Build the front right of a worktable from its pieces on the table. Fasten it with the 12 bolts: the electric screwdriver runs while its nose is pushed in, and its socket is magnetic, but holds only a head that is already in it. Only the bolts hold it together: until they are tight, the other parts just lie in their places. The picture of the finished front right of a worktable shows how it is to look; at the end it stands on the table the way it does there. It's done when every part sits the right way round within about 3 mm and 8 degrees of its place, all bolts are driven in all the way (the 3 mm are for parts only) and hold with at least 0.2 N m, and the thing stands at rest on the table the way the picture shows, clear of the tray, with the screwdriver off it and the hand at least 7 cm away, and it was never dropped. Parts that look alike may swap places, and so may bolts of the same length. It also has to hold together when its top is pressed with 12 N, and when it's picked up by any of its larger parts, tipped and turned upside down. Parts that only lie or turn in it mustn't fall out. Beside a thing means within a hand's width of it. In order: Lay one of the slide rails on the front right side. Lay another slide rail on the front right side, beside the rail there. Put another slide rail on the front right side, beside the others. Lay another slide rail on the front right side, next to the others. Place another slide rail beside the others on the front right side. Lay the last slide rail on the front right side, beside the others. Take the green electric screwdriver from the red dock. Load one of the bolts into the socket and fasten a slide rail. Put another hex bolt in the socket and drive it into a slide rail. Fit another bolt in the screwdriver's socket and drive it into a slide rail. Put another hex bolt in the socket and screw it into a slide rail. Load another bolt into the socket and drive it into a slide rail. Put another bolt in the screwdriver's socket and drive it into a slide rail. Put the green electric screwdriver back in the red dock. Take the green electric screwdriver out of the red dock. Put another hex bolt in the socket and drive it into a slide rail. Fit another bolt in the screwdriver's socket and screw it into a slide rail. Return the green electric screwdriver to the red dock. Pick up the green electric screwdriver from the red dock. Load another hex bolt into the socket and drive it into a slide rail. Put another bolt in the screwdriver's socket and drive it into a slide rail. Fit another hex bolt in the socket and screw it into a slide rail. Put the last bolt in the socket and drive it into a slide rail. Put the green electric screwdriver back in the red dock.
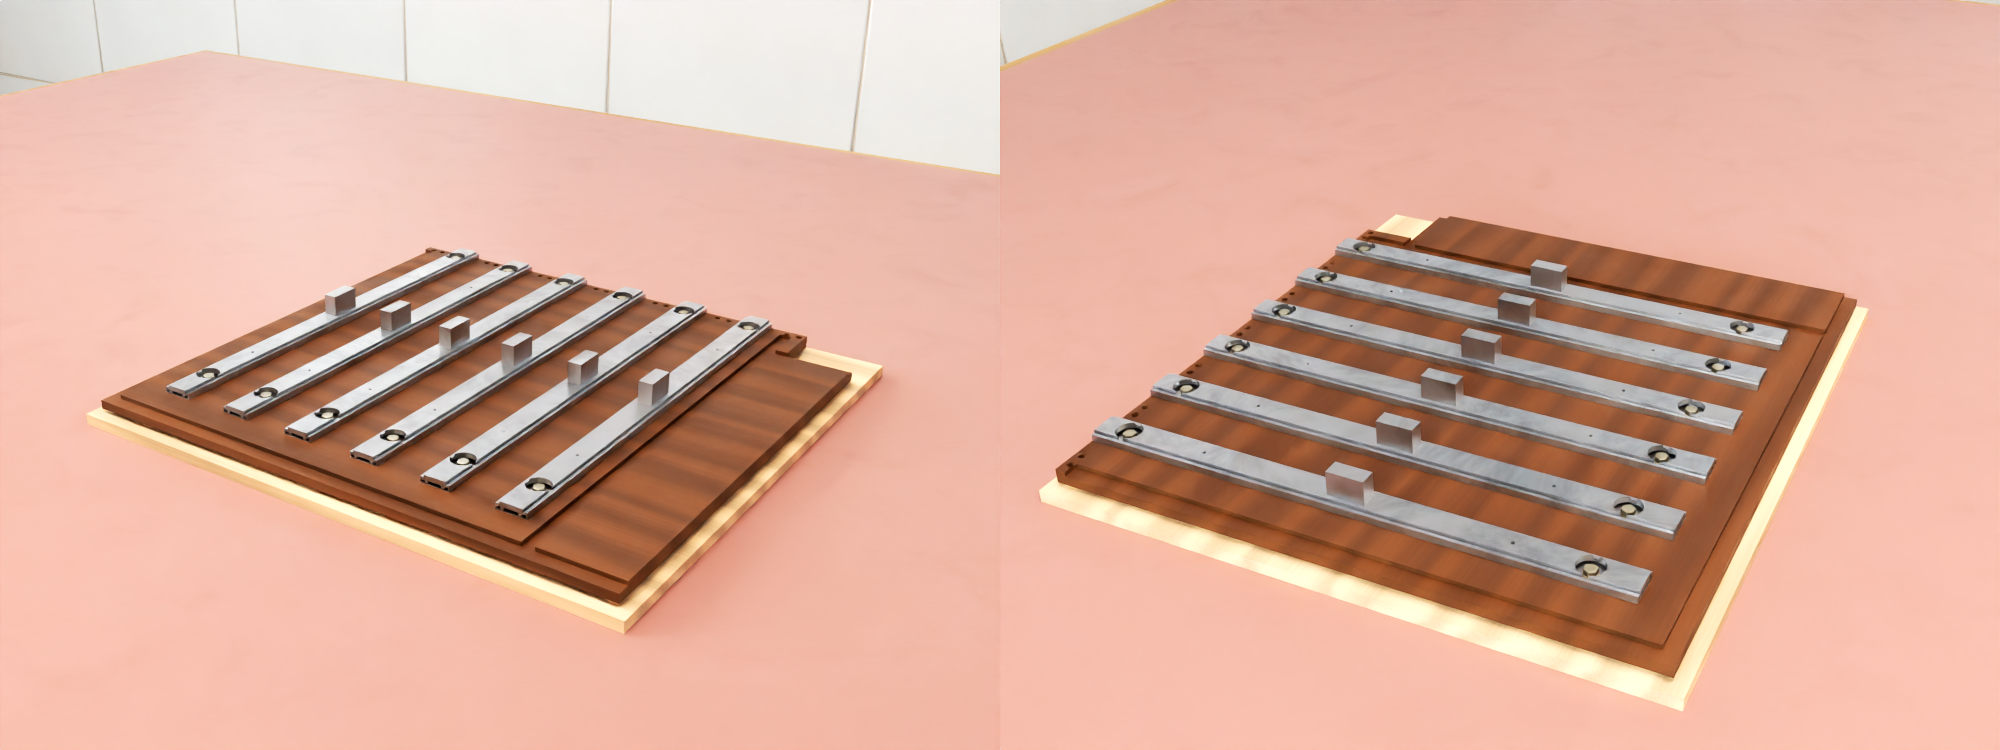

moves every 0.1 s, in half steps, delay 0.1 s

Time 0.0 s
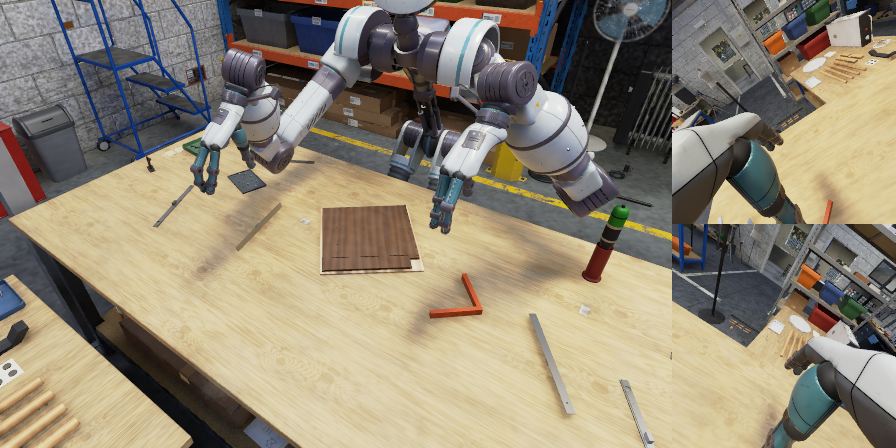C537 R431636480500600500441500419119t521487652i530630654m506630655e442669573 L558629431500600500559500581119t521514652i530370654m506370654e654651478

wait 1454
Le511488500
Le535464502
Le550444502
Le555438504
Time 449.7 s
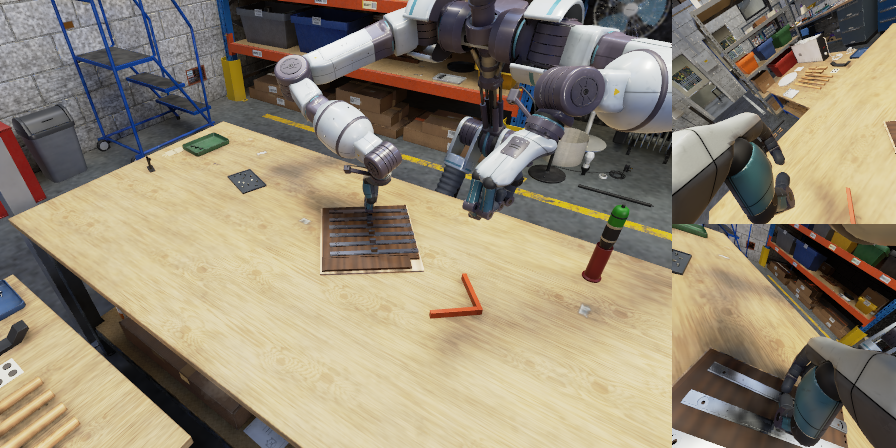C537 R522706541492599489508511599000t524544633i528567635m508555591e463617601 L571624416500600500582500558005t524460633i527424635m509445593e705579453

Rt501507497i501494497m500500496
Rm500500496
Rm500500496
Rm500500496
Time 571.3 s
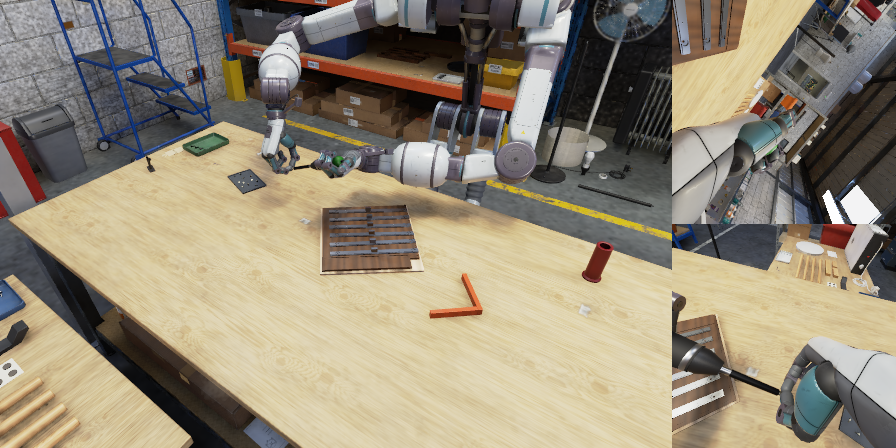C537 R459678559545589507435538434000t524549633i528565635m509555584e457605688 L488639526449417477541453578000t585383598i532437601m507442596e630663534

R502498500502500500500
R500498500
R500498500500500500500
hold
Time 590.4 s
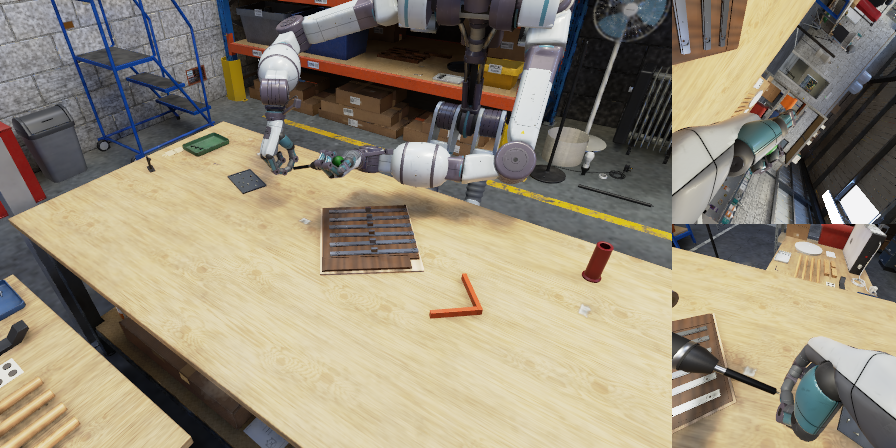C537 R458679560544590506434537435000t524550633i528564635m509555584e457604689 L488639526449417477541453578000t585383598i532437601m507442596e630663534

hold
hold
hold
hold
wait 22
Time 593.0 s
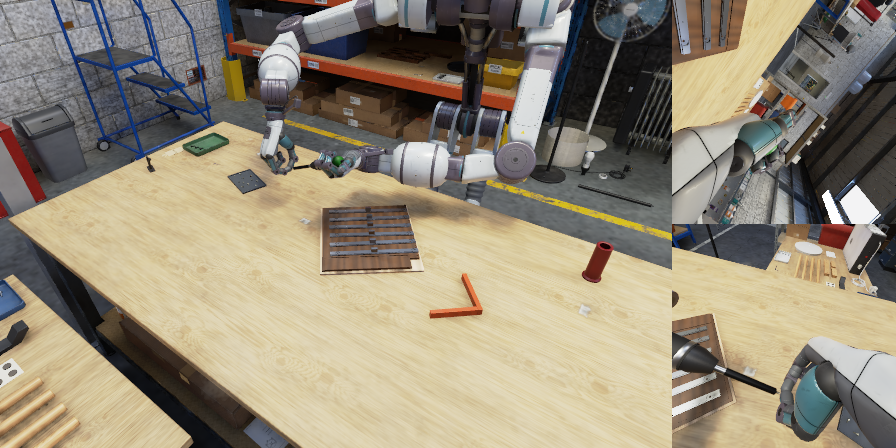C537 R458679560544590506434537435000t524550633i528564635m509555584e457604689 L488639526449417477541453578000t585383598i532438601m507442596e630663534

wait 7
R498502502t501505497i501496498 L500498502498502498500
R493506506t501509495i501493496m500500499 L501500506493504497500
R492508508498496502500t501507496i501494497m500499500 L502500510489510494500
R493510506497490505500t500501498i500501499m500500503 L502502516482514492500
R496512501495484507500t500495500i499507501m500500503 L502500518475518489500
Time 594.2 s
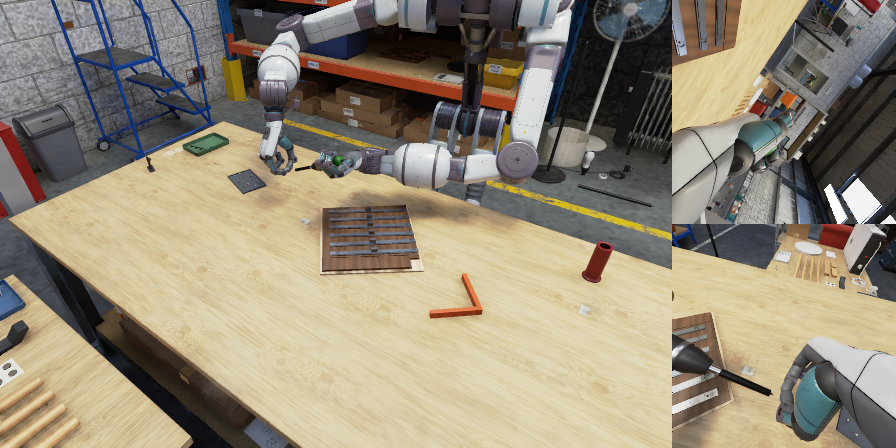C537 R456680561543590506435536434000t524551633i528564634m509555583e457604689 L488640528446417483543456579000t585383598i532438601m507442596e632662532

R501516496494482510500t500492500i499510501m500500509 L502504520473520488500
R503516493494480510500t500493501 L503504522472522486500
R505516493492478510500m500499504 L505504523472522486500
R503514493492476512500m500500501 L505502521470520486500
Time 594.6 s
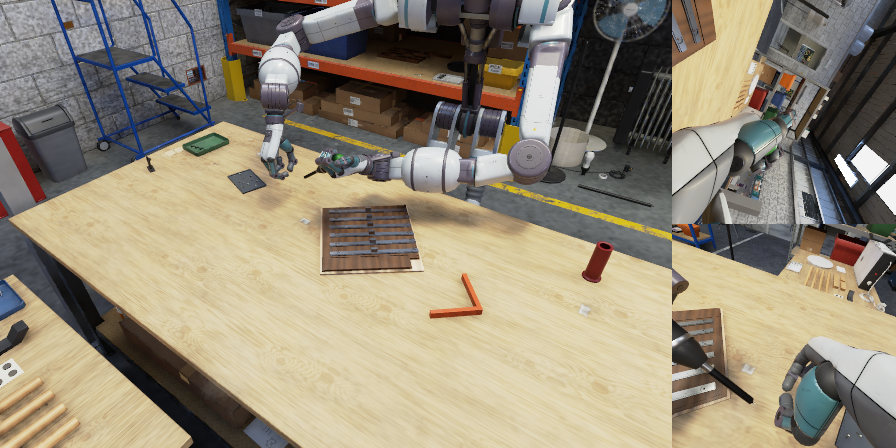C537 R456683560537593508442530424000t524544633i527573635m509554591e458604689 L488641533438421506550467580000t585383598i532438601m507442596e637656523

R505516493492476512500 L505502521470522486500e515448449
R504516491492478512500 L503502522470522486500
R503516493492478512500 L502500520470522486500
R503516493492478510500 L500504520470522486500
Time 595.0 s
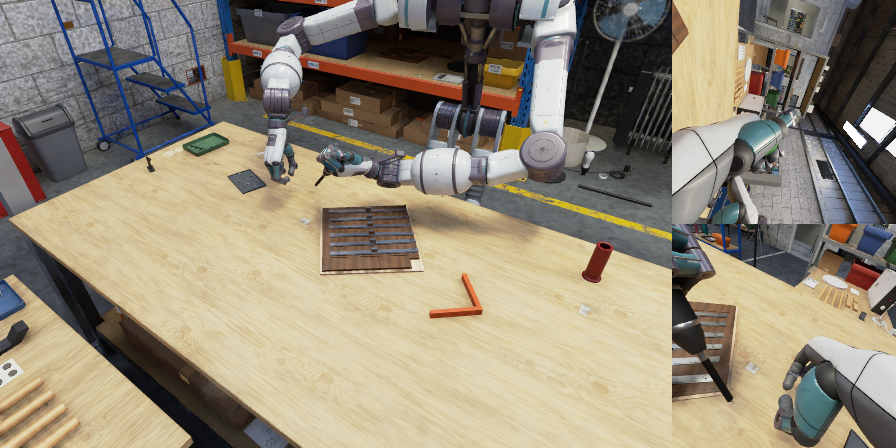C537 R456687558527596509454521414001t524543633i527574635m509554592e458606689 L488642539434432532560478577000t585383598i532438601m507442596e640646514

R505514493492476510500 L500502520468522487500m500500497
R505516493492476512500 L500502520468522487500
R505518493492478512500 L501502522470522486500
R503518493492478510500 L499502525470522486500
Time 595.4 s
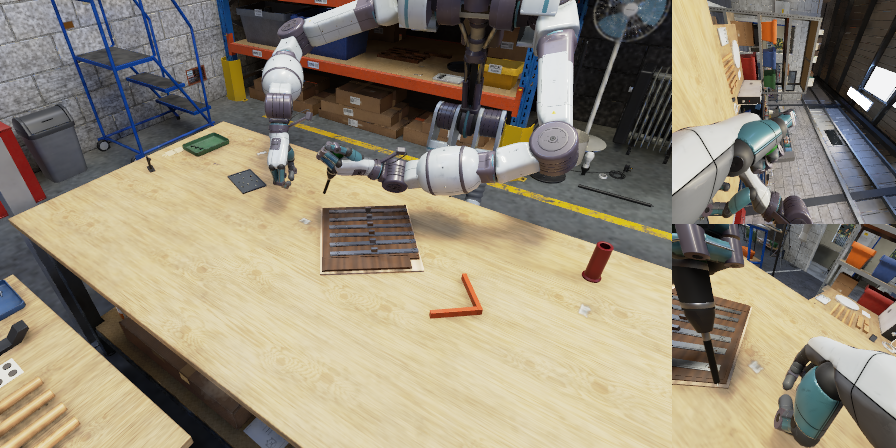C537 R456690557517598507469512406001t524543633i527574635m509554592e459607689 L488644545435447555570488571000t585383598i532438601m507442596e641636505

R503518493492476510500 L499500525468520487500i500501497e487426460
R503516495492478510500 L497500523468520487500
R503516495492478510500 L497500521470522486500
R503514495494480510500 L497506521470520486500
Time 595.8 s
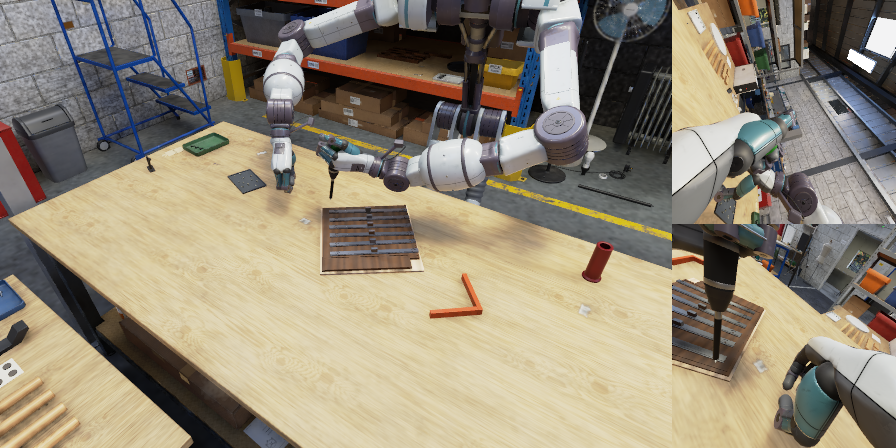C537 R457694555508600504484505401001t524543633i527574635m509554592e459609689 L488645551441466573579495561000t585383598i532438601m507442595e639622498

R501510496496484509500 L498512521473518488500
R501508496495488507500 L500520516479514490500
R502508498495488505500 L500528508489508494500m500500497
R502506500 L499526504
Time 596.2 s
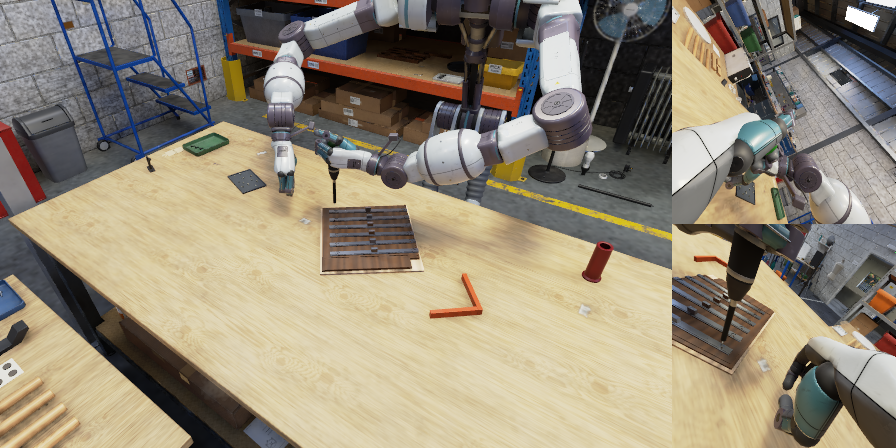C537 R457697554501600501497501400001t524543633i527574635m509554592e459610689 L488649556449484584586498552000t585383598i532438601m507442595e634610494

L500512500496500499500
R500498500500498500500
hold
hold
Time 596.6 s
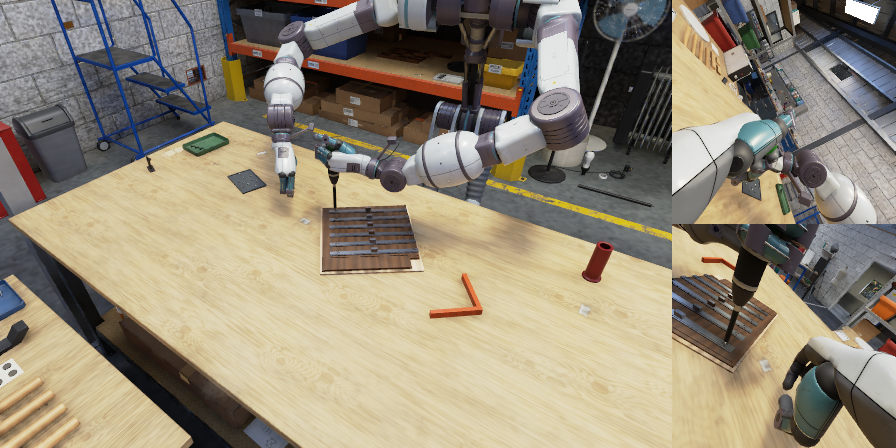C537 R457697554500600499501499400001t524543633i527574635m509554592e459610689 L488652556450486585586498551000t585383598i532438601m507443595e633611494

hold
L498498500498500498500
hold
hold
hold
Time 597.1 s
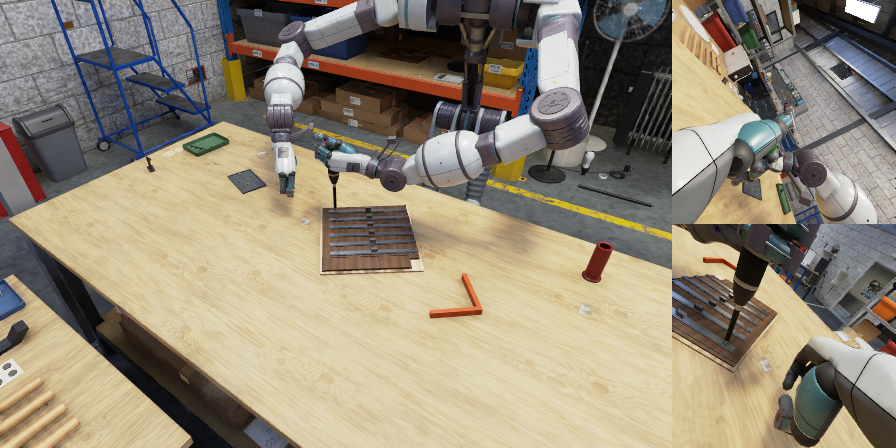C537 R457698554500600500501500400001t524543633i527574635m509554592e459610689 L488652556449487585586498551000t585383598i532438601m507443595e633610494

hold
hold
hold
hold
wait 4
